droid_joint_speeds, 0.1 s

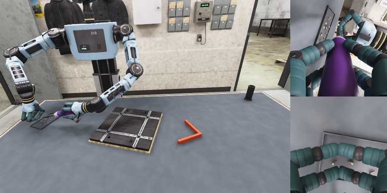R joints 57 60 -86 99 -116 74 53, 429 -317 32, -2 -12 -99, -99 15 0, 0, tips 19 -5 108, 19 5 108, -19 5 108, -19 -5 108. L joints 36 16 -64 65 124 -50 100, 443 -113 90, -9 -96 -25, 29 -27 92, 11, tips 19 13 130, 19 -14 130, -19 -10 129, -19 10 129. Torso joints 730. Base. Camera 1162 385 548, -89 -4 -46, -2 100 -5

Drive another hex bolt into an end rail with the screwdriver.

[0.01, -0.03, -0.01, 0.00, -0.04, 0.02, -0.04, 1.00, 0.000, 0.000, 0.000, 0.000, 0.000, 0.000, 0.000, 0.000, 0.000, 0.000, 0.000, 0.000, 0.00, -0.02, 0.00, 0.00, -0.01, 0.01, 0.01, 1.00, 0.000, 0.000, 0.000, 0.000, 0.000, 0.000, 0.000, 0.000, 0.000, 0.000, 0.000, 0.000, 0.000, 0.000, 0.000, 0.00]
